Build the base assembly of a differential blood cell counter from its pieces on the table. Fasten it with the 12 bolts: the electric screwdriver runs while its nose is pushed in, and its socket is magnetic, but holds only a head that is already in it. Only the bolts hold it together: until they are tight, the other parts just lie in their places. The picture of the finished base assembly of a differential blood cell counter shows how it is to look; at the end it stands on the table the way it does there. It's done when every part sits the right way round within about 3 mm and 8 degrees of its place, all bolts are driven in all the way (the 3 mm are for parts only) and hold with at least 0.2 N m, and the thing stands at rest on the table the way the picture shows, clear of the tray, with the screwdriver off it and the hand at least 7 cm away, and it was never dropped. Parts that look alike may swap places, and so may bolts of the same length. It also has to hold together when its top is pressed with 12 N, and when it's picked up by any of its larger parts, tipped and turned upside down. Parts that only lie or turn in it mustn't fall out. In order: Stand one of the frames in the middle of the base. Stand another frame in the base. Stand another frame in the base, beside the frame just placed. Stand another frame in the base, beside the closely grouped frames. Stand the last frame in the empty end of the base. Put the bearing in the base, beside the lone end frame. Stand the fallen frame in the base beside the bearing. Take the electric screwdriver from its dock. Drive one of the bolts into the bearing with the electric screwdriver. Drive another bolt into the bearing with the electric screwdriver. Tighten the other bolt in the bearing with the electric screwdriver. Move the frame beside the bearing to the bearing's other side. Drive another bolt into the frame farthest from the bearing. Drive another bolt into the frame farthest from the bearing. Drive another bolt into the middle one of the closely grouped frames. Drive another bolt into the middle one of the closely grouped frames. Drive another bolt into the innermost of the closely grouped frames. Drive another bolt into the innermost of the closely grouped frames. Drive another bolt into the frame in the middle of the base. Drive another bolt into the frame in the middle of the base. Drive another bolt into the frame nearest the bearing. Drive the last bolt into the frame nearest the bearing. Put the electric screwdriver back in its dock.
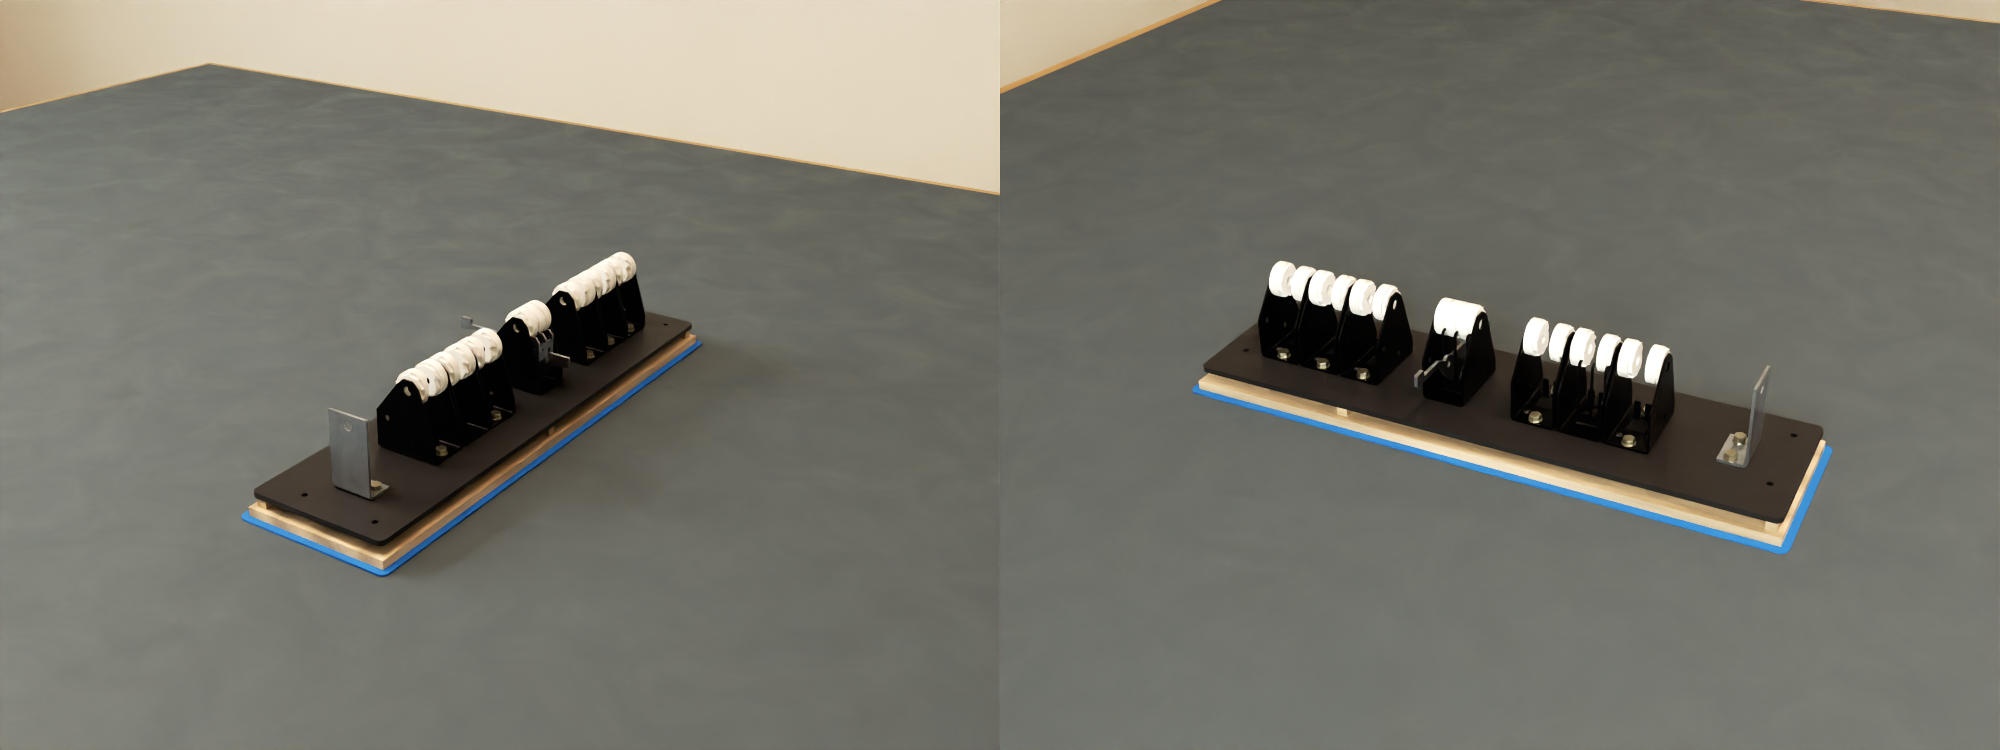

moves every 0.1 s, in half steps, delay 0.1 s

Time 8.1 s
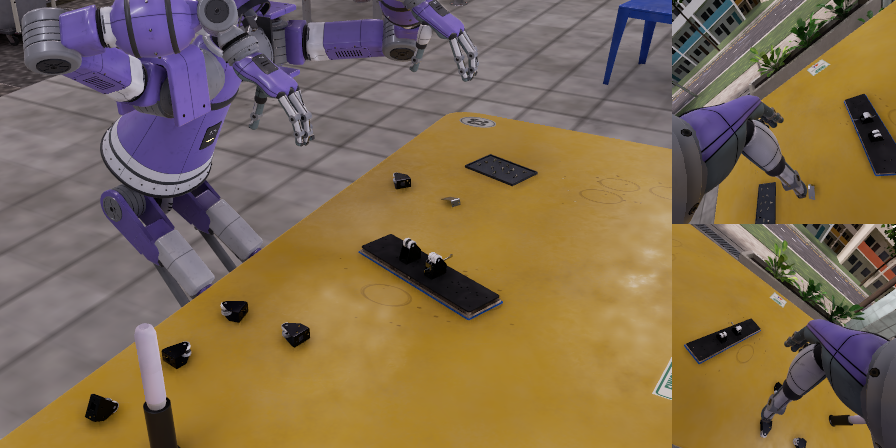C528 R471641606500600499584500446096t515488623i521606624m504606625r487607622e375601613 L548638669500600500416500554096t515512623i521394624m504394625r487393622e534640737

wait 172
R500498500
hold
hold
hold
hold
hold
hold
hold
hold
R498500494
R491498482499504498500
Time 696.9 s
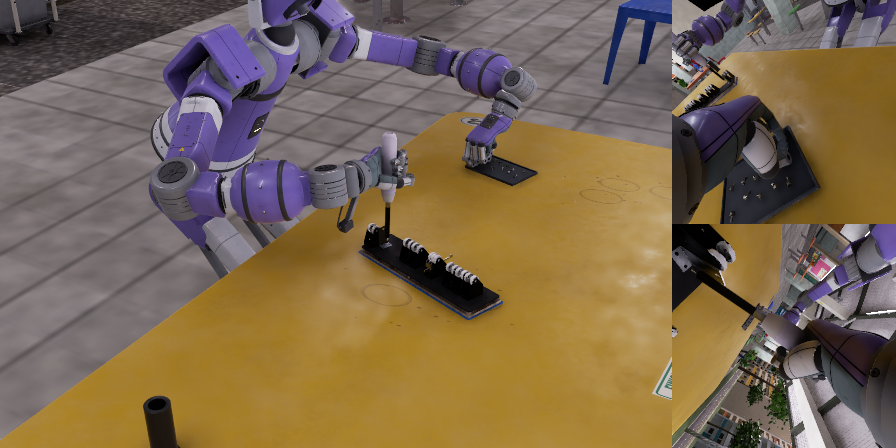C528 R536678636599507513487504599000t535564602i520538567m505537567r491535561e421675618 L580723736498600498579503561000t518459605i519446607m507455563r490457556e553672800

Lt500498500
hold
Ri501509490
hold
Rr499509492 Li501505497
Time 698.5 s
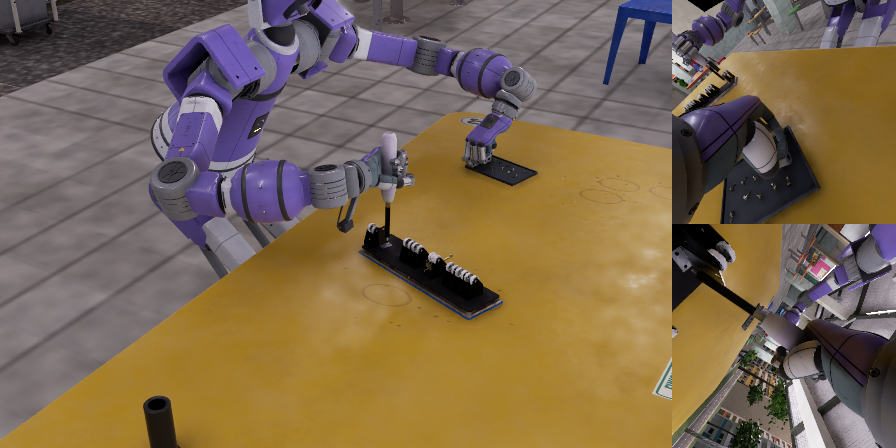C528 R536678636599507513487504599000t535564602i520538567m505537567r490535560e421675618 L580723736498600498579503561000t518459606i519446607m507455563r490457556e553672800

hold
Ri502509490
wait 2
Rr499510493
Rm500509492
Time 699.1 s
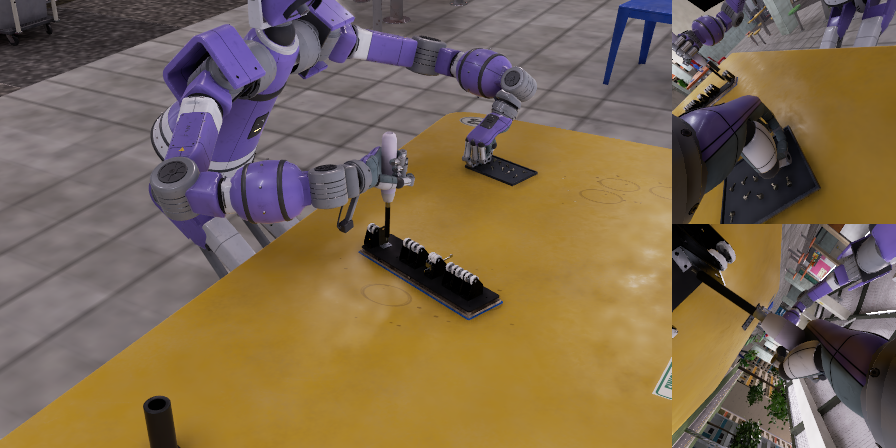C528 R536678636599507513487504599000t535564602i521538567m505537567r490535561e421675618 L580723736498600498579503561000t518459606i519446607m507455563r490457556e553672800

hold
Ri501509490
hold
hold
Ri500509490 Lt501498499
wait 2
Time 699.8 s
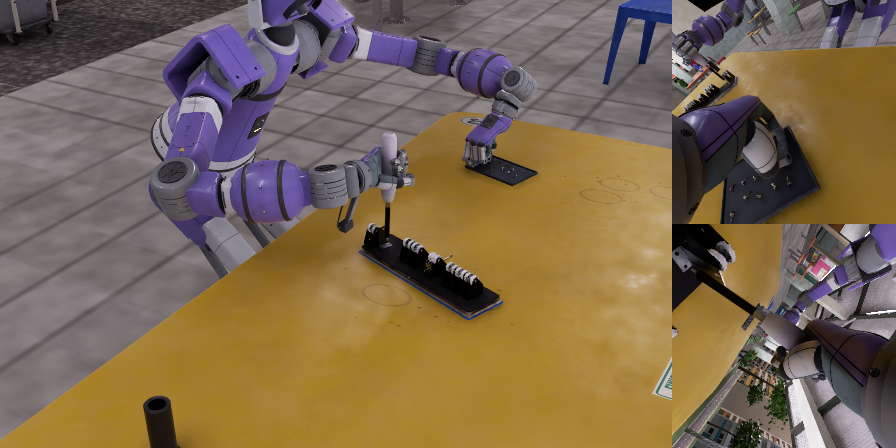C528 R536678636599507513487504599000t535564602i520538567m506537567r490535561e421675618 L580723736498600498579503561000t518459606i519446607m507455563r490457556e553672800

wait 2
Lt500498499
hold
Ri501508489
hold
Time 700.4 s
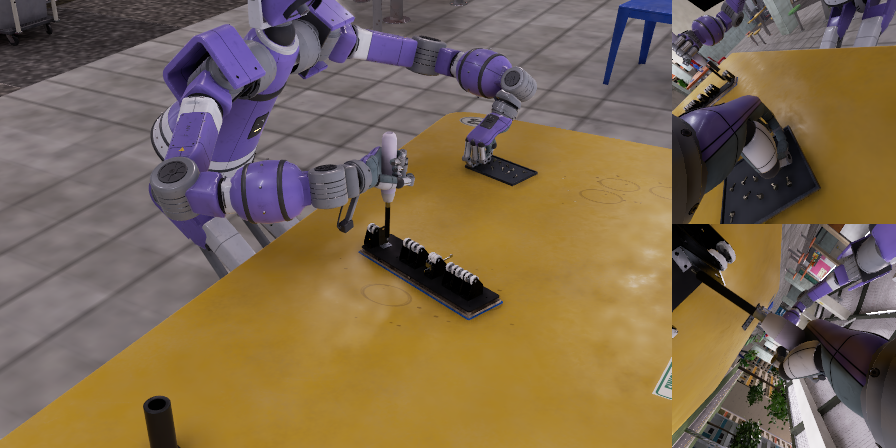C528 R536678636599507513487504599000t535564602i520538567m506537567r490535561e421675618 L580723736498600498579503561000t518459606i519446607m507455563r490457556e553672800

hold
hold
hold
hold
hold
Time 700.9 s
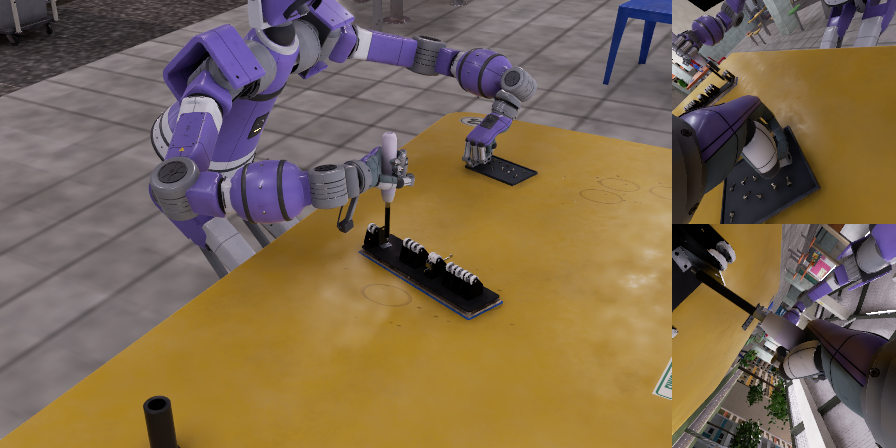C528 R536678636599507513487504599000t535564602i520538567m506537567r490535561e421675618 L580723736498600498579503561000t518459606i519446607m507455563r490457556e553672800

hold
hold
Ri501509490
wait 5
R504500501r499509492
R510504506
R510508507
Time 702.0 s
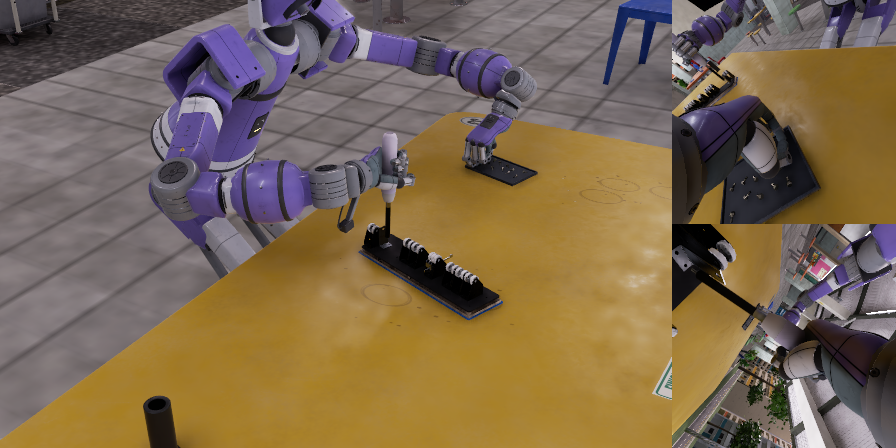C528 R537678636599507513487504599000t535564602i520538567m506537567r490535560e422676619 L580723736498600498579503561000t518459606i519446607m507455563r490457556e553672800

R505510505
R501510502
R499508502
R499506502
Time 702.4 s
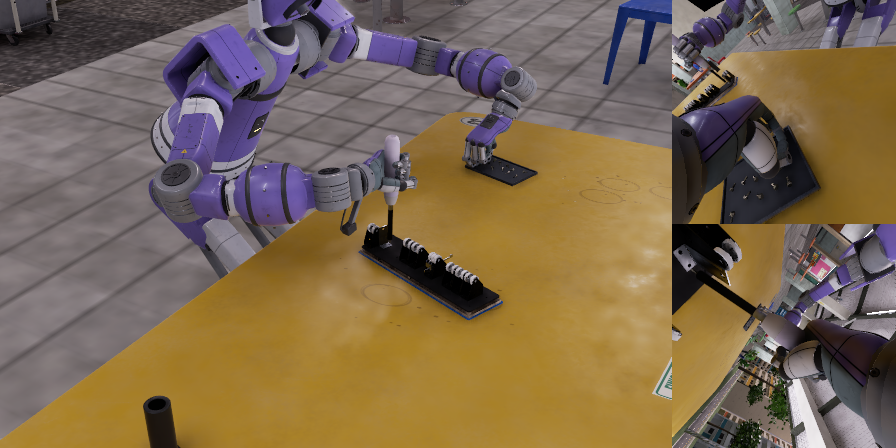C528 R537680637599507513487504599000t535564602i520538567m506537567r490535560e422677619 L580723736498600498579503561000t518459606i519446607m507455563r490457556e553672800

R499506502
hold
R500504500
R502504499
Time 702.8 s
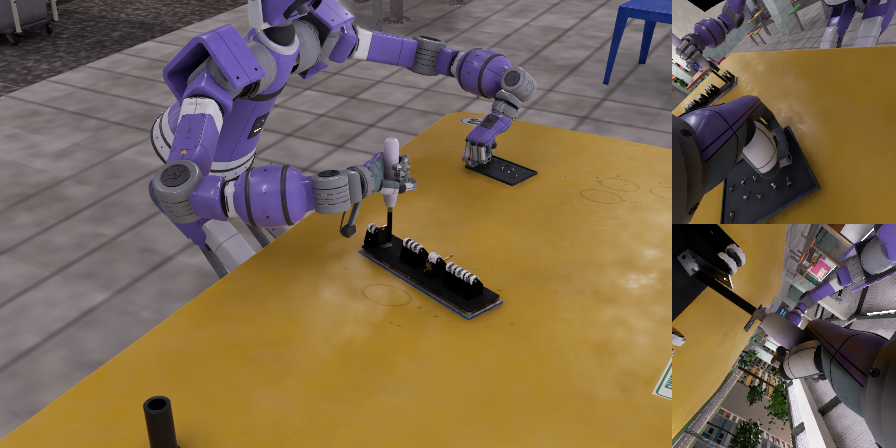C528 R537681637599507513487504599000t535564602i520538567m506537567r490535560e422677619 L580723736498600498579503561000t518459606i519446607m507455563r490457556e553672800

R500504500r499510493
R501502502
hold
hold
R500500500
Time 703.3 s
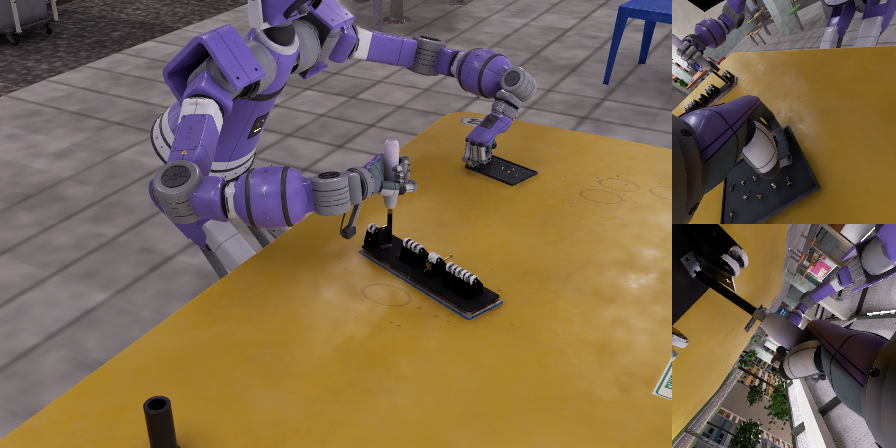C528 R537682637599507513487504599000t535564602i520538567m506537567r490535560e422678619 L580723736498600498579503561000t518459606i519446607m507455563r490457556e553672800

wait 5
R501502502
R502504501
R502506501
hold
R504506499
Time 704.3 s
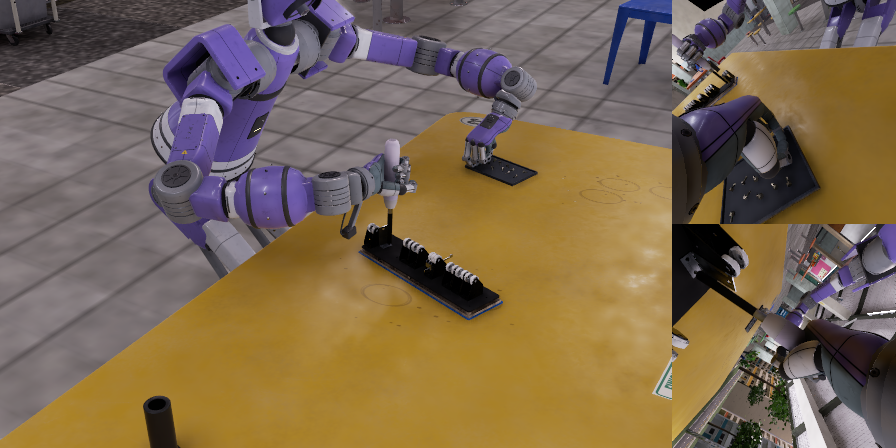C528 R537682638599508513487504599000t535564602i520538567m505537567r490535560e422678619 L580723736498600498579503561000t518459606i519446607m507455563r490457556e553672800

R504504501
R503504503
R499504504i502509491
R497504503
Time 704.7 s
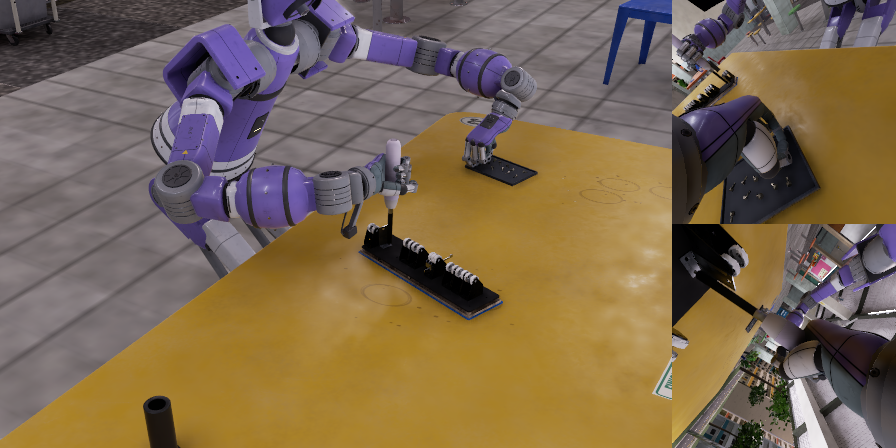C528 R537683638599509513487504599000t535564602i520538567m505537567r490535561e422678619 L580723736498600498579503561000t518459606i519446607m507455563r490457556e553672800

R496502499
R497504497
R499504496
R501504496i501509490
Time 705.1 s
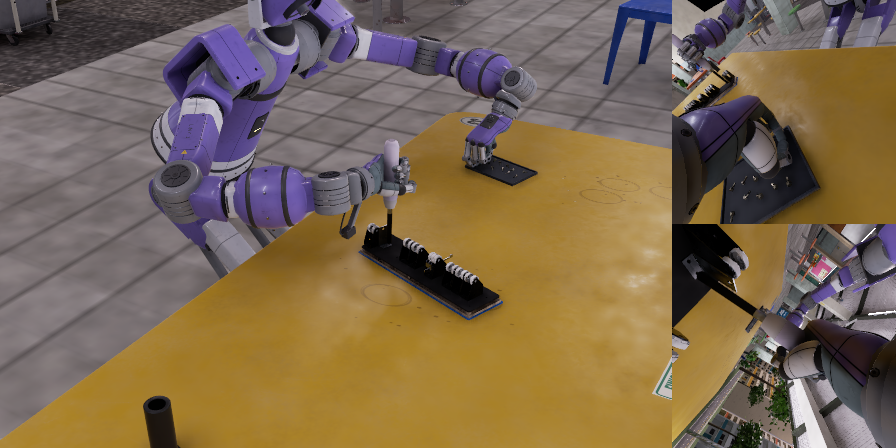C528 R537682637599508513487504599000t535564602i521538567m506537567r490535560e422678619 L580723736498600498579503561000t518459606i519446607m507455563r490457556e553672800

R503504495
R505504496
R506504500
R507504502
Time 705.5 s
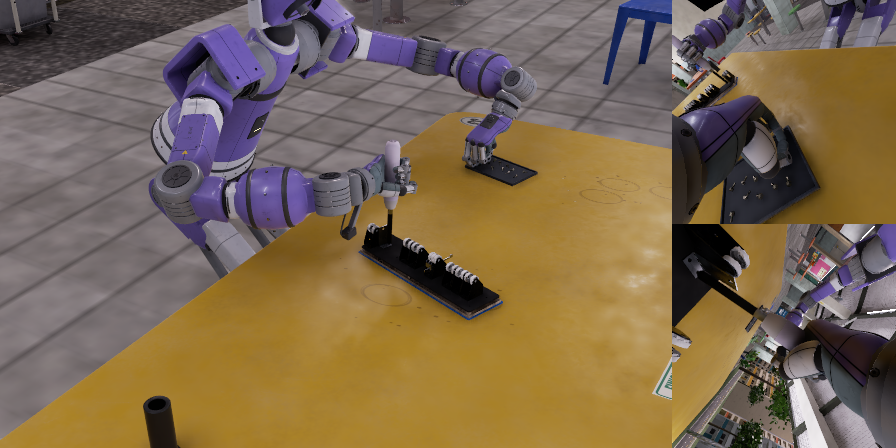C528 R537682637599509513487503599000t535564602i520538567m506537567r490535561e422678619 L580723736498600498579503561000t518459606i519446607m507455563r490457556e553672800

R504504505
R500502506i500509490m499509492r500509493
R497502505
R495504504
